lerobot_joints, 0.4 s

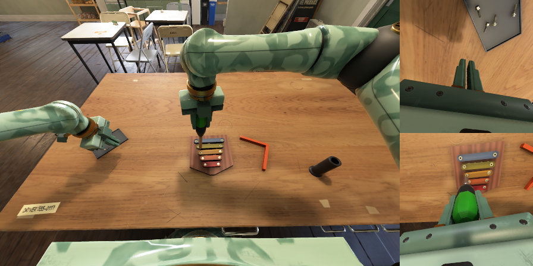R joints 109 15 -95 100 130 -103 106, 449 -8 214, 1 1 -100, 17 -98 0, 34. L joints 105 71 -118 112 97 -62 -27, 470 343 76, 21 -15 -97, 98 7 21, 5. Torso joints 275. Base. Camera 166 -1 541, 60 -1 -80, -1 -100 0
{"right_j1.pos": 109.2, "right_j2.pos": 14.7, "right_j3.pos": -95.2, "right_j4.pos": 99.6, "right_j5.pos": 129.7, "right_j6.pos": -103.0, "right_j7.pos": 106.4, "right_grip.pos": 31, "left_j1.pos": 105.3, "left_j2.pos": 71.3, "left_j3.pos": -118.3, "left_j4.pos": 112.0, "left_j5.pos": 96.5, "left_j6.pos": -61.9, "left_j7.pos": -27.3, "left_grip.pos": 5, "t1.pos": 274.9, "forward.pos": 0.0, "left.pos": 0.0, "turn_left.pos": 0.0}

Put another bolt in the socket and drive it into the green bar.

{"right_j1.pos": 108.6, "right_j2.pos": 14.6, "right_j3.pos": -95.3, "right_j4.pos": 99.3, "right_j5.pos": 129.3, "right_j6.pos": -102.8, "right_j7.pos": 106.1, "right_grip.pos": 0, "left_j1.pos": 106.7, "left_j2.pos": 65.3, "left_j3.pos": -121.1, "left_j4.pos": 95.5, "left_j5.pos": 111.0, "left_j6.pos": -74.0, "left_j7.pos": -1.4, "left_grip.pos": 7, "t1.pos": 278.6, "forward.pos": 0.0, "left.pos": 0.0, "turn_left.pos": 0.0}
